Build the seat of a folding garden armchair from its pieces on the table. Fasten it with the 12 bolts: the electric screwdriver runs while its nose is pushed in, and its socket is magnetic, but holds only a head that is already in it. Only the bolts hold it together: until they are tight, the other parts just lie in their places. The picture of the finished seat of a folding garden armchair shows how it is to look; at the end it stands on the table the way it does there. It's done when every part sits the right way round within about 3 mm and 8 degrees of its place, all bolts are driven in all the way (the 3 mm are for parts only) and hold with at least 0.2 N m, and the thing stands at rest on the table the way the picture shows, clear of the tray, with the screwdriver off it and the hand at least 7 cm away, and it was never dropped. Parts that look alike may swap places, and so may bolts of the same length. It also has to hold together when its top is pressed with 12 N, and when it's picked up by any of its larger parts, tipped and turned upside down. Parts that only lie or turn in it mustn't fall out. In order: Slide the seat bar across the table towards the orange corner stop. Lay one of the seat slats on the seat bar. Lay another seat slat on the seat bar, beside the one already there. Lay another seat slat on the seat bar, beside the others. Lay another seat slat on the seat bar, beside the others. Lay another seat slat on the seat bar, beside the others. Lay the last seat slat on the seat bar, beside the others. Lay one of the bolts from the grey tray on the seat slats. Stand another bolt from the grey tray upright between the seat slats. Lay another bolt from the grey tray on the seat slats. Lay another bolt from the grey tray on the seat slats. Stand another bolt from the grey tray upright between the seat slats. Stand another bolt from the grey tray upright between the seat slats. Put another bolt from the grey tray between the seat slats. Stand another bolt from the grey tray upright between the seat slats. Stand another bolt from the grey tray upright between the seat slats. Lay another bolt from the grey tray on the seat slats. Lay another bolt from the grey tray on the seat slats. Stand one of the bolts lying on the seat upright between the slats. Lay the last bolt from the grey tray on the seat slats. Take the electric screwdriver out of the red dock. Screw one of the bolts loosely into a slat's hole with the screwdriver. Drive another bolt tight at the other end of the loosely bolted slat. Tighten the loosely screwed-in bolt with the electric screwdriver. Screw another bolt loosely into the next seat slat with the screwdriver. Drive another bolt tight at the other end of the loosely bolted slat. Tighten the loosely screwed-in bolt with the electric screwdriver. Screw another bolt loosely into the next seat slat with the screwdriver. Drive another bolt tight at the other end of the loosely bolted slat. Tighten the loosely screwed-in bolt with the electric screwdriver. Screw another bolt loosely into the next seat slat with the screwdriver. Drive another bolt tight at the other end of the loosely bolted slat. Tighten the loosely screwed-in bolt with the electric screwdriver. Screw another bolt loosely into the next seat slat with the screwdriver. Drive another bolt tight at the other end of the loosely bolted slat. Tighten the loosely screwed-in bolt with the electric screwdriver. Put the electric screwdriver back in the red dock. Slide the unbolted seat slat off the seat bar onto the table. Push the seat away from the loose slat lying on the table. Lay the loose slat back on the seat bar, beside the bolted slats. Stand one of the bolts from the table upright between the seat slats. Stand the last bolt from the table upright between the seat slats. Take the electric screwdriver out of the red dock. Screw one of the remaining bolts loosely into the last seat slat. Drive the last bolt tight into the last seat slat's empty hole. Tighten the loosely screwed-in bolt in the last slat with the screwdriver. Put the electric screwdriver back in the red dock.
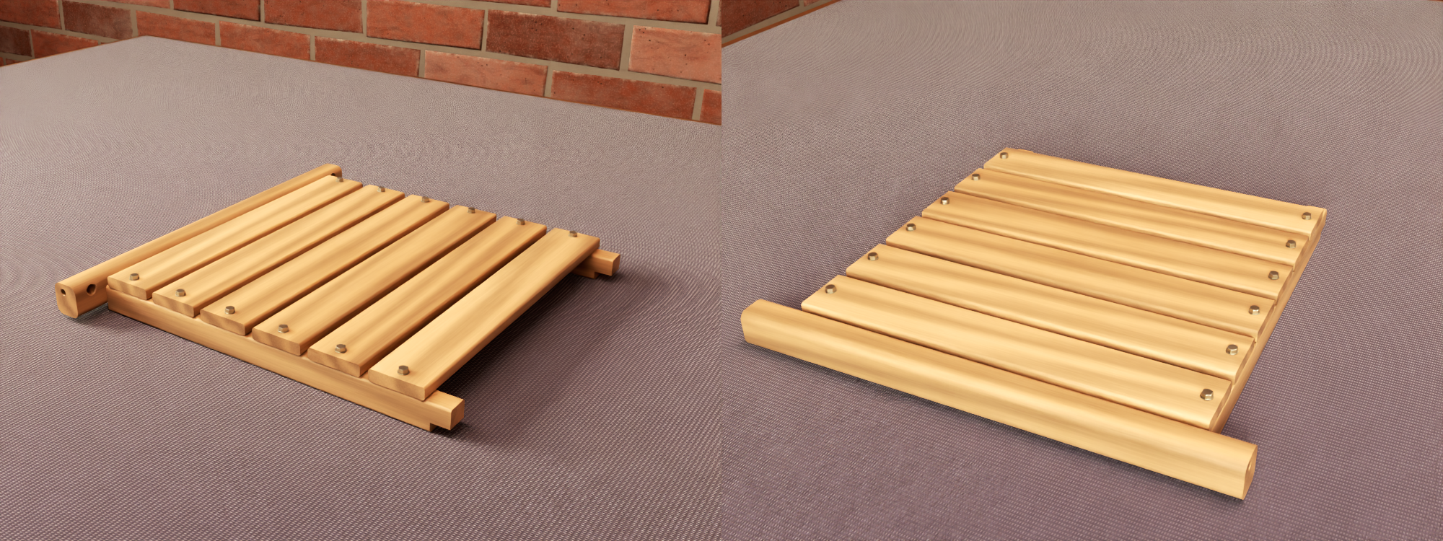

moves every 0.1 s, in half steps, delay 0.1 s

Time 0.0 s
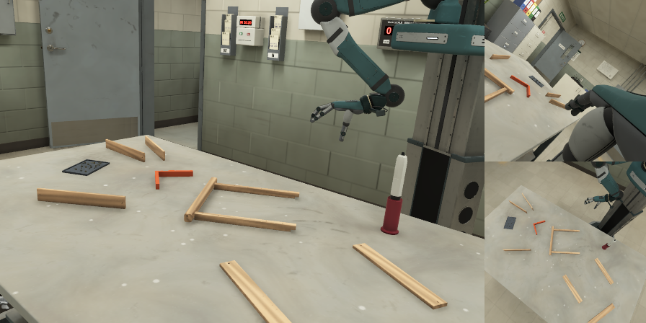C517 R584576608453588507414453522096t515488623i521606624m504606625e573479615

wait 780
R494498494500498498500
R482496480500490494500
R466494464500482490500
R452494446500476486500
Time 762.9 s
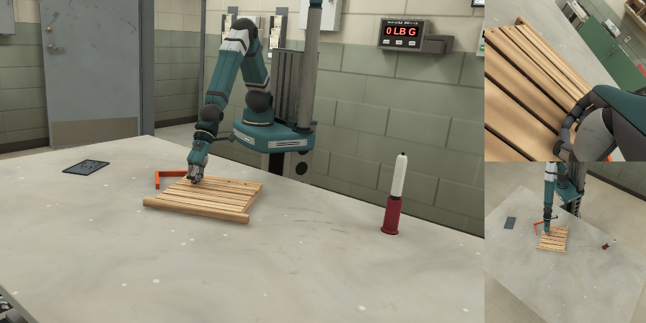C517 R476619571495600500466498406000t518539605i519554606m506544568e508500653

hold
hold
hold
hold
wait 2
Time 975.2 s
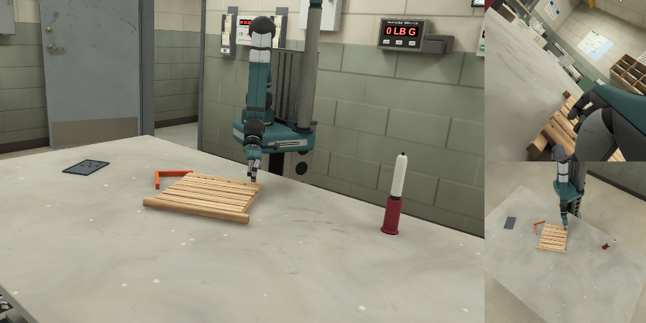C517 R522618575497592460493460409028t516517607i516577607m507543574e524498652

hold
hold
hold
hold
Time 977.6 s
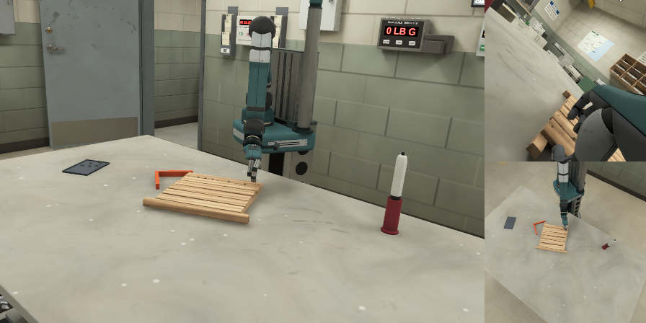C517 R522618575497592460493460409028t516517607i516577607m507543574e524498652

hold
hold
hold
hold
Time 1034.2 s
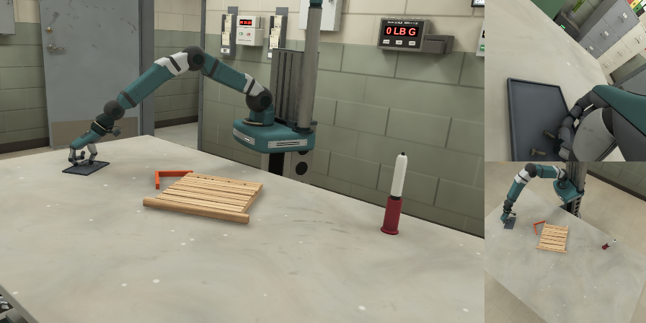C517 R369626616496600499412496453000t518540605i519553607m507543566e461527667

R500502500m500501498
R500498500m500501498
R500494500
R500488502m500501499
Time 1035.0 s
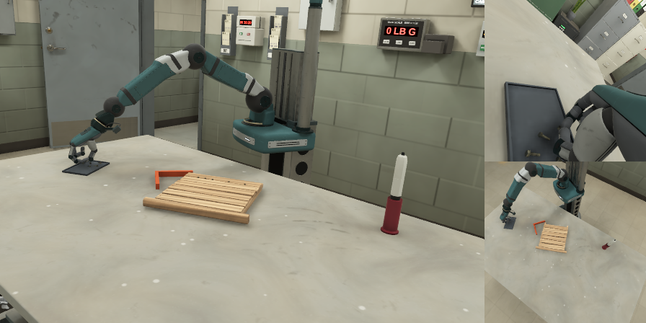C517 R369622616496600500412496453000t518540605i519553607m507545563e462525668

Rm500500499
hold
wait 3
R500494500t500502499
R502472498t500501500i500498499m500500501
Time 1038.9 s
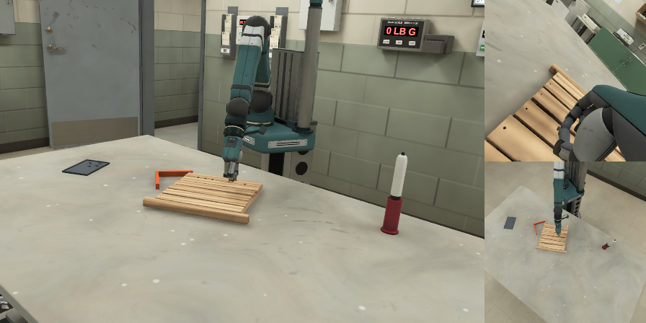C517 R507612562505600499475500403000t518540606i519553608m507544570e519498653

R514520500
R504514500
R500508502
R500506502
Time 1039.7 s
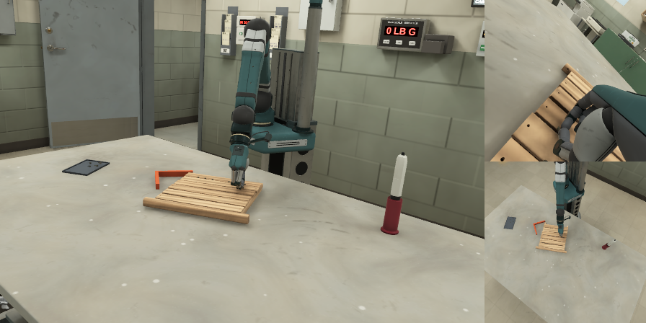C517 R511618562506600499477501403000t518540606i519553608m507544570e520500650

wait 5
R500500502
hold
Ri500499500
Rt500498500i500502500
Rt500495500i499505500
Rt500494500i499507500m500500501
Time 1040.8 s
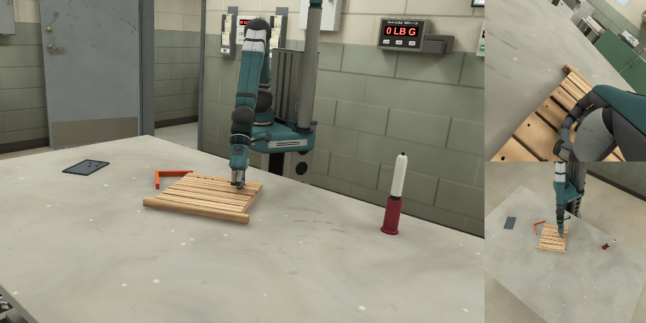C517 R511618562506600499477501403000t517539606i519554608m507544570e520500650

Ri499506500m500500502
hold
Rm499500502
Rm499500502
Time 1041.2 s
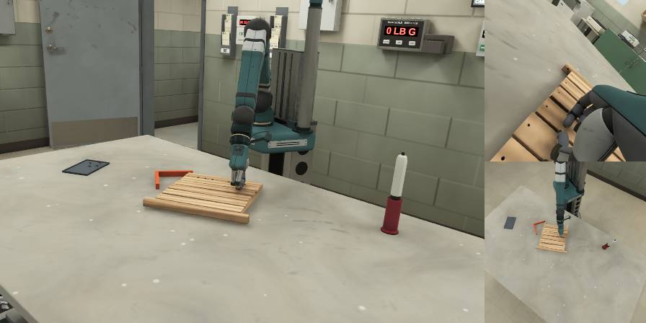C517 R511618562506600499477501403004t517534606i518561608m506544572e520500650

hold
R496490500m500500502
R492468500
R470460504500504500500
R436468508500512502500
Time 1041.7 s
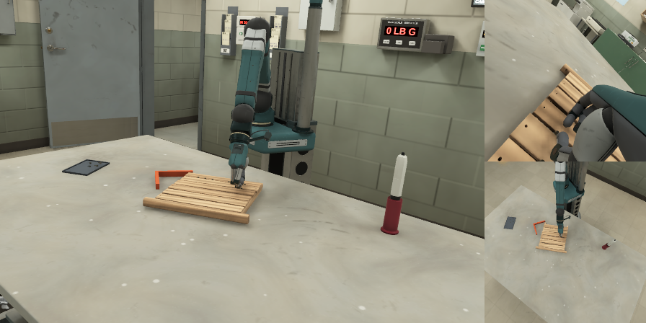C517 R510616562506600499476501403004t517534606i518561608m506544574e520499651

R410482510500516502500
R400488512500518502500
R396490512500518502500
R392494510500518502500
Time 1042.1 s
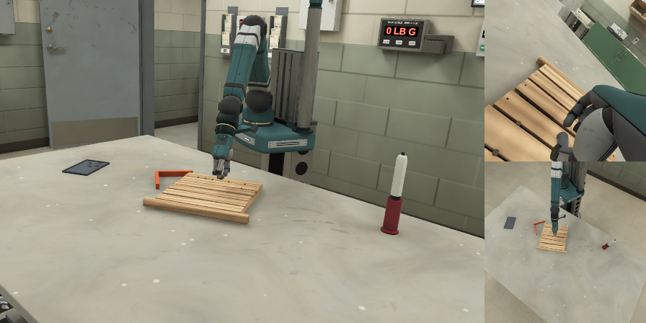C517 R492610564505600498465500406004t517534606i518561608m506544574e514497655

R390494511502518502500
R392494518502518502500
R394494524500518502500
R394498528500518502500
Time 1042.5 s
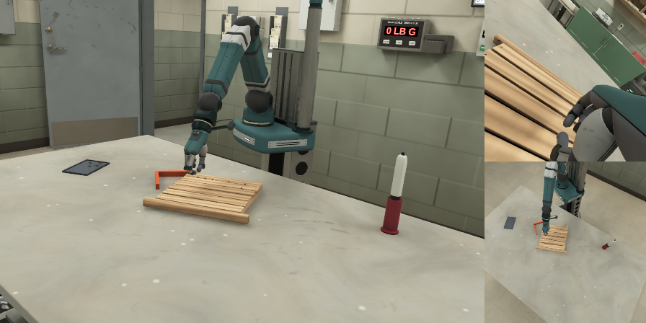C517 R474609566504600499455501411004t517534606i518561608m506544574e508499655

R394498530500518502500
R396498534500518502500
R398498538502518502500
R398498542502516502500
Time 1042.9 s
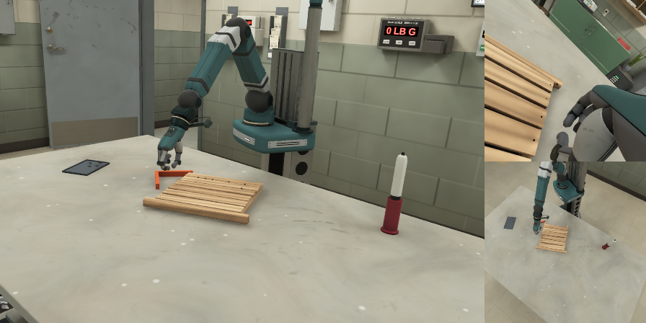C517 R453609572503600499443500417004t517534606i518561608m506544574e501500657

R398498546500516502500
R400500552500518502500
R402500556502518502500
R402498556502516502500
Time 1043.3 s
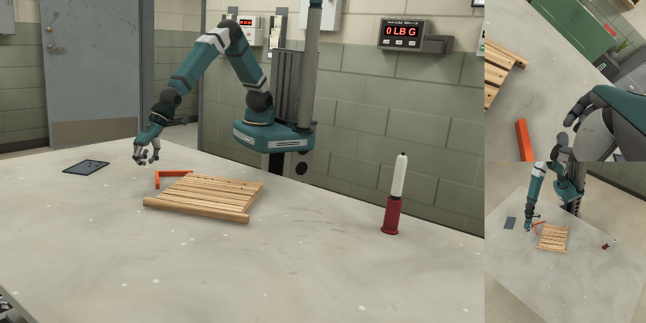C517 R432608581502600499434501425004t517534606i518561608m506544574e493502659

R406498558502516502500
R412502564500516502500
R416506568500516502500
R420508570500516502500
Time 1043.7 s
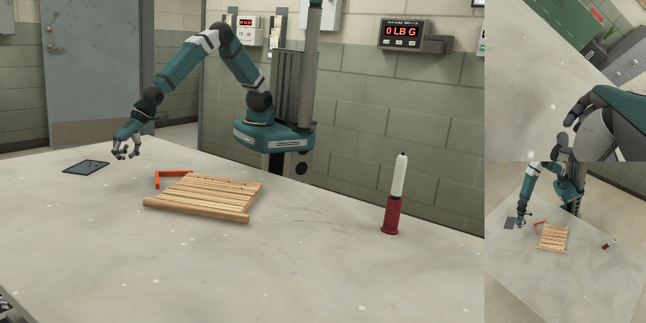C517 R412609594501600500424501435004t517534606i518561608m506544574e484505664

R422510572502516502500
R422510574502516502500
R420508574502516502500
R420508574502516502500
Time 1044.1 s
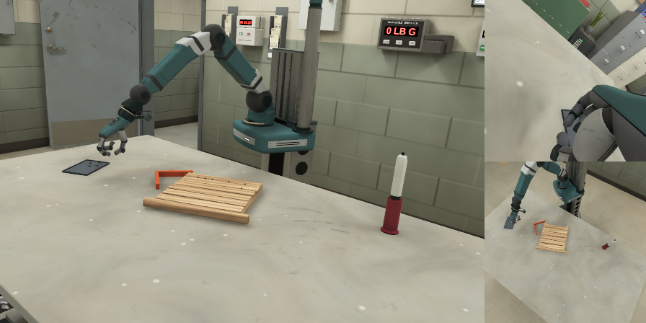C517 R396611608500600501417501444004t517534606i518561608m506544574e477508668

R424508572502516502500
R428512570502514502500
R434522560500512502500
R442536544500510500500
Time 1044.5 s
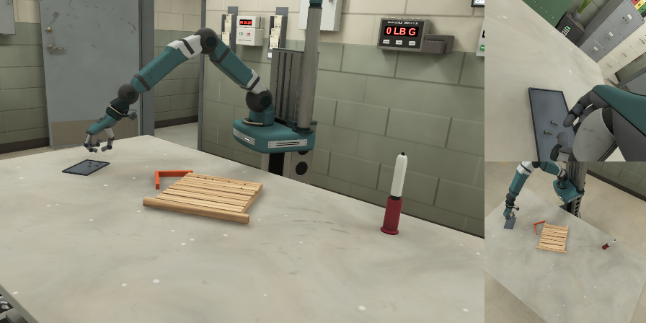C517 R382612621500600502412501452004t517534606i518561608m506544574e471512671

R452542528500508500500
R464536520
R478524514500502502500
hold
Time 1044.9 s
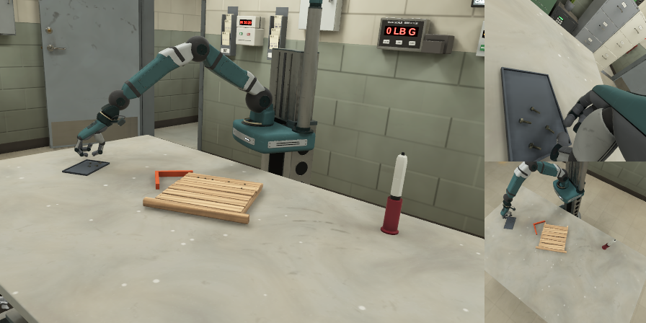C517 R371620627500600502410501457004t517534606i518561608m506544574e463520672

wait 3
R500500500
Rt500501500i500499500
Rt501508497i501493497m500500498
Rt502515492i503486492m500500497
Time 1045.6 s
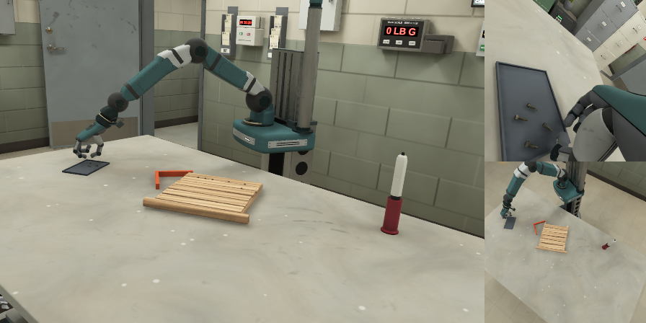C517 R371621628499600502410500457004t517534606i518561608m506544574e463520673

Rt503521487i504481487m500500497
Rt502515491i503487492m500500497
Rt501511494i501490496m500500497
Rt499494503i498505504m500500503
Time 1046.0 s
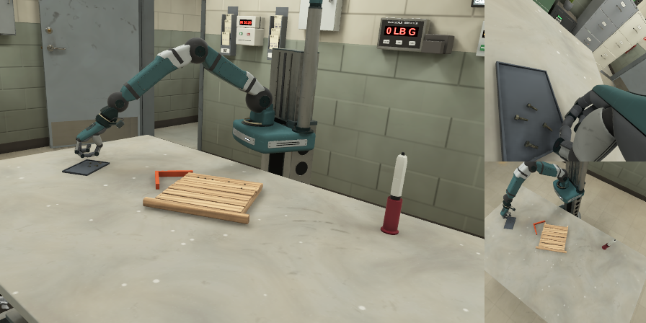C517 R371621628499600502410500457000t518542603i520553604m506544571e463520672

Rm500499504
Ri499505503
Rm500500502
Rt500499501
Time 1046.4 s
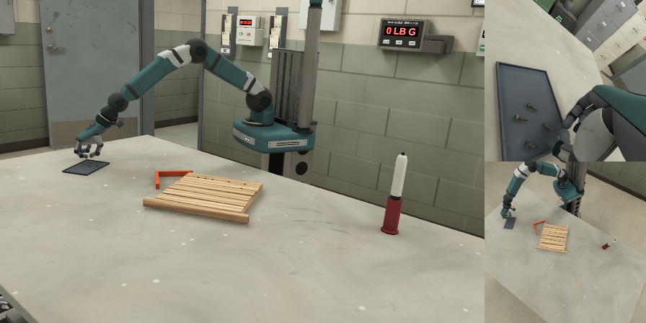C517 R371621628499600502410500457000t517537605i518557607m506543573e463520672

hold
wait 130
R504504490
R512510476498496502500
R514516472
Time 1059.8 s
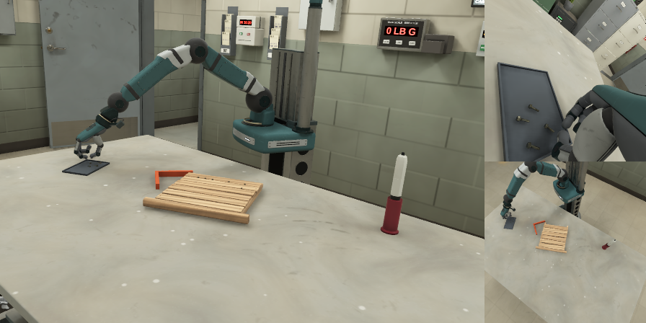C517 R371622627499600501410500457000t517536606i519558608m506543574e463520672

R508518482
R502516494
R500512500
hold
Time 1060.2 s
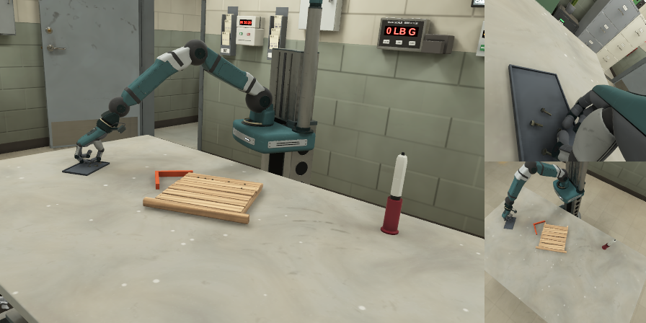C517 R373625624499600501410499456000t517536606i519558608m506543574e463522670

R500502500
hold
hold
hold
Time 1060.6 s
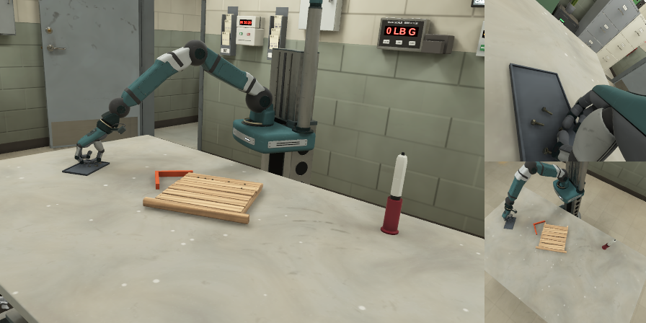C517 R373625624499600501410499456000t517536606i519558608m506543574e463522670

Ri499500500
R500502500
R500504500
R500506500
hold
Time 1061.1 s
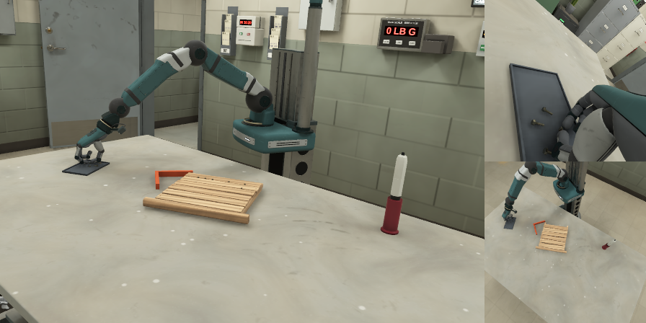C517 R373625623498600501410499456000t517536606i518557607m506543574e463523670

R500506502
R500508502
hold
Ri499501501
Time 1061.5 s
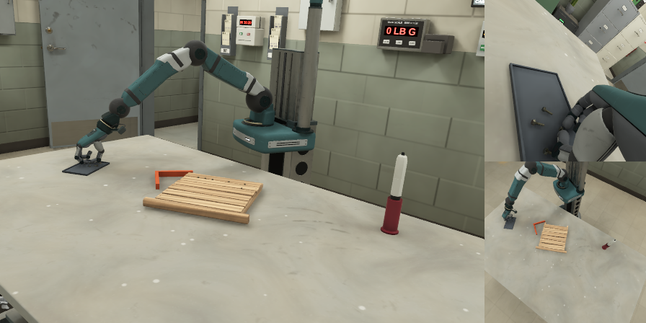C517 R373625623498600500410499456000t517536606i519557607m506543574e463523670

Rt500504500i500496501
hold
hold
Rt500503500i500496500
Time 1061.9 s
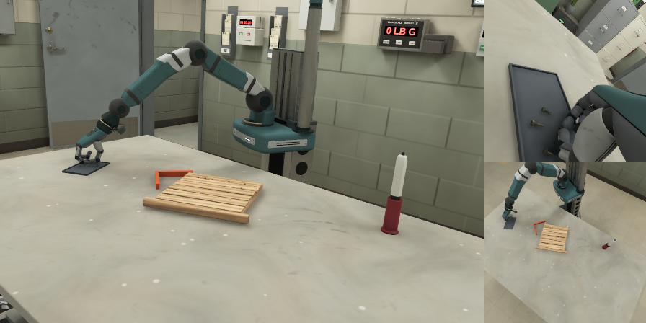C517 R372625623498600500410498456000t517539606i519554607m506543574e463523670

Rt500503500
Rt500500499i500499500
Rt501502498i501498498m500500498
Rt501503497i501496497m500500497
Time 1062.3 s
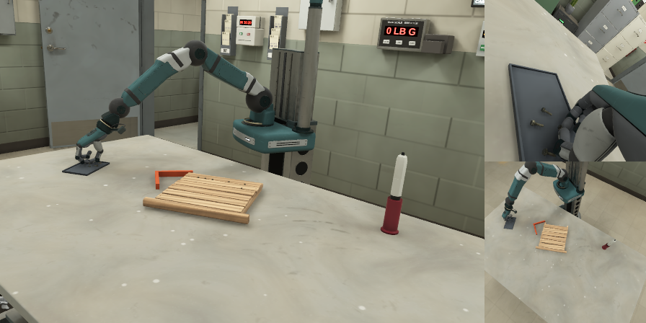C517 R372625623498600500410498456000t518540606i519554607m506543574e463523670

Ri501496498m500500497
Rm500500497
Rm500500497
Rm500500497
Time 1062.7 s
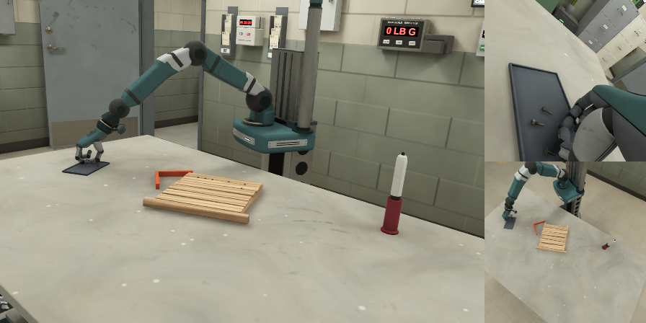C517 R372626624498600500410499456000t518540605i520554606m506543570e463523670

Rm500500497
Rm500500497
Rm500500497
R502504500m500500497
R502500502
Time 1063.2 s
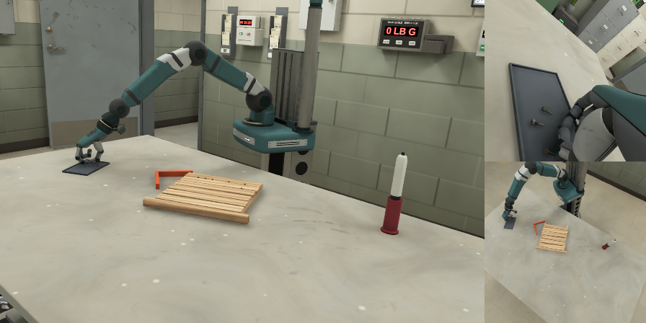C517 R372626624498600500410499456000t518540605i520553606m506543566e463523670

R500496502m500501498
R498490502i500497499
R498484500m500501499
R500480500m500501499
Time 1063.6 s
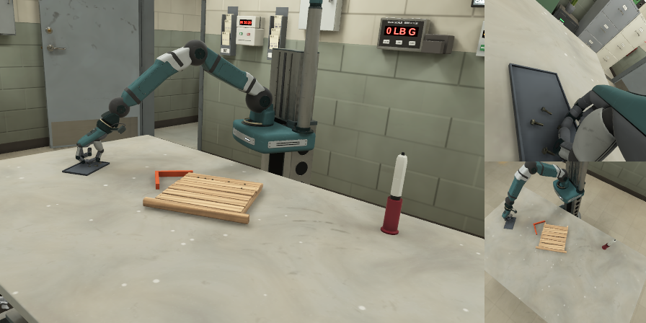C517 R373625624499600501410499456000t518540605i519553607m506544563e463522670

R500484500
R500490500
hold
hold
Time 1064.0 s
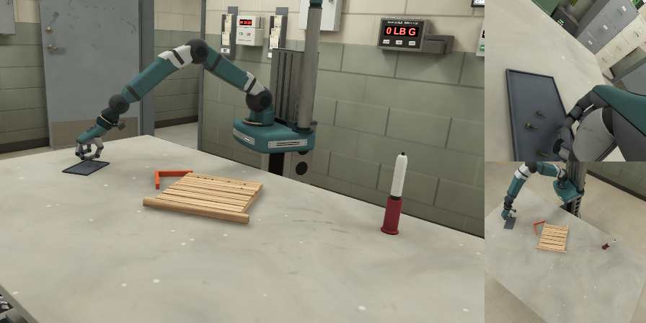C517 R372622624499600501410499456000t518540605i519553607m506545563e464520671

hold
Ri501496498
hold
R500498500t500503499i501497498
R502482500t500502500i500498499
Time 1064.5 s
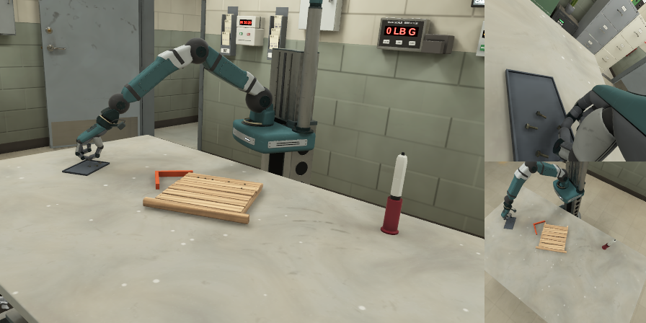C517 R372622624499600501410499456000t518540605i519553607m506545563e464520671

R504462498500498502500t500501500m500500501
R524456478500494500500i500499499m500499502
R544460456500490500500m500499503
R562472440500488498500m500499503
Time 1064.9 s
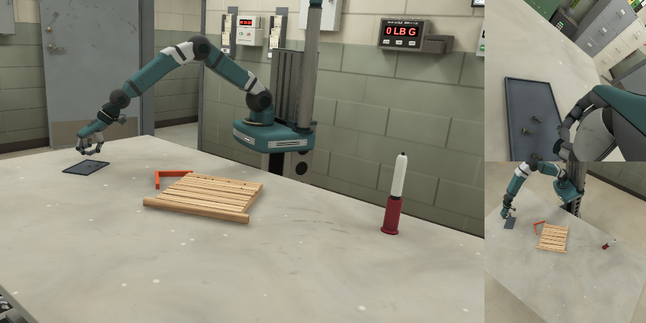C517 R374616622498600501411499454000t518540606i519553607m506545563e467517671

R568482434498486498500i500499500m500500503
R574490430498486498500t499500500m500500503
R576492430498486498500
R578492430498484498500m500500502
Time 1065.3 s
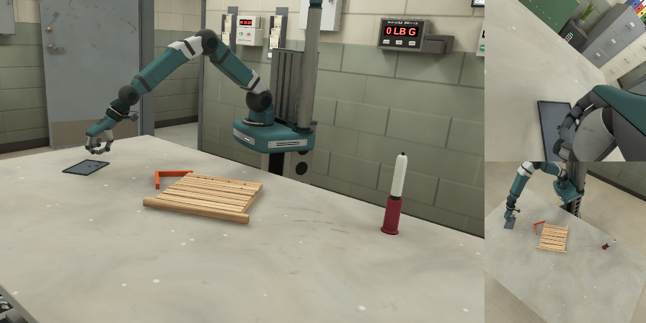C517 R388611609499600500416499446000t518540606i519553608m507544567e474511667

R580494430500484498500
R586496432498484498500t500501500
R590496434498484498500m500500501
R592494438498484498500
